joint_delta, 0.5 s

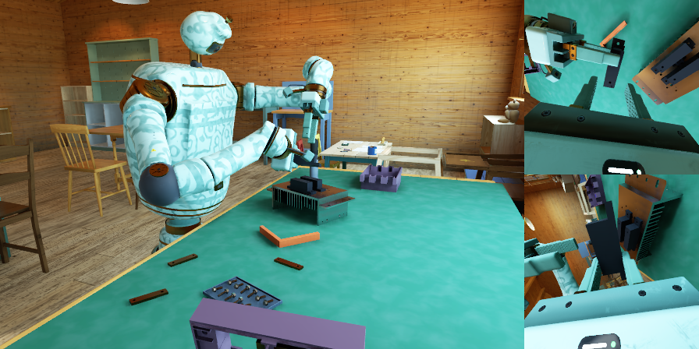R joints 56 41 -55 119 112 -56 69, 423 -2 226, -1 92 -40, 0 -40 -92, 35. L joints 97 30 -71 107 129 -103 110, 456 31 287, 0 -39 -92, 0 92 -39, 48. Torso joints 279. Base. Camera 803 -1062 445, -41 88 -23, 91 41 -1

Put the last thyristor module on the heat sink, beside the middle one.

R501497498499495502502490 L498501500502497502500500 B500500500
